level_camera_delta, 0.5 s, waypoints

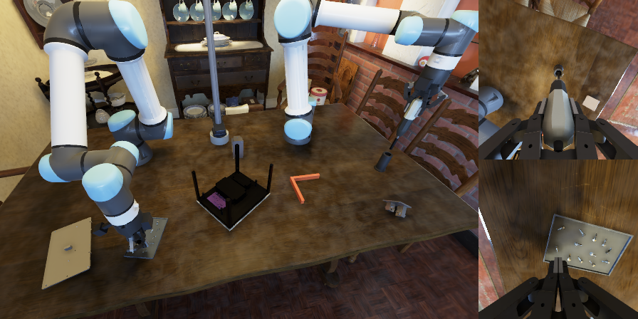R -299 627 335, 3 100 1, -18 0 98, 0. L 650 379 726, -1 100 0, 49 0 -87, 32. Camera 1446, 0 66 76, 100 0 0

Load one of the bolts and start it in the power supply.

R510503502500499503500 L500499500500500500490
